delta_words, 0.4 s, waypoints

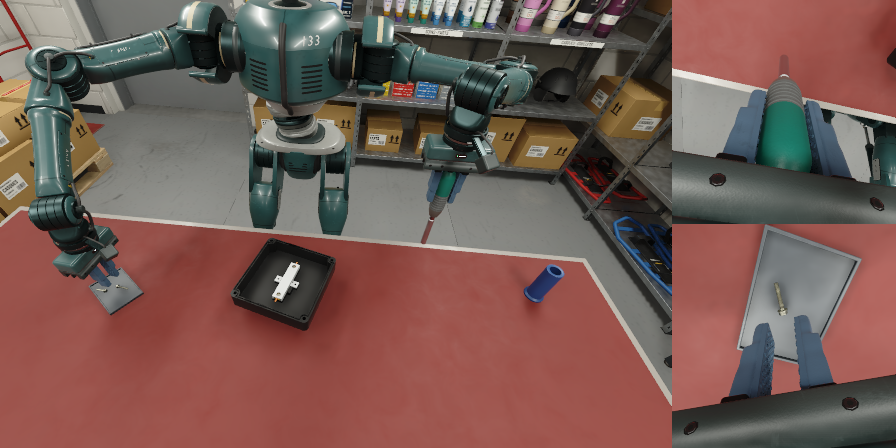R -505 631 422, -1 100 0, -16 0 -99, 18. L 231 386 475, 1 100 0, -100 1 7, 30. Base. Camera 677, 4 71 70, 100 -5 0

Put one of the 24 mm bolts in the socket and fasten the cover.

R right 17 down 23 near 2 tipright 1 close 8 L up 1 close 29 B500500500
